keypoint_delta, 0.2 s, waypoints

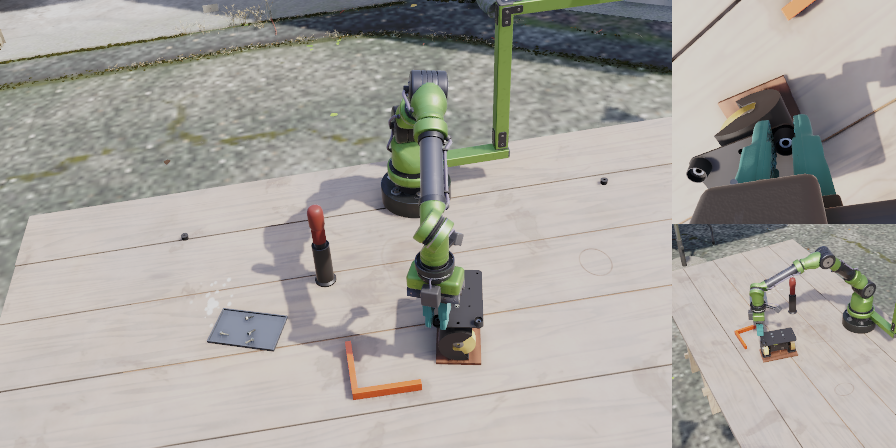R 73 1094 1014, 0 100 0, -94 0 33, 16. Camera 1210, -7 64 77, 99 11 0

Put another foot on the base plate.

R500503500514500495486500505
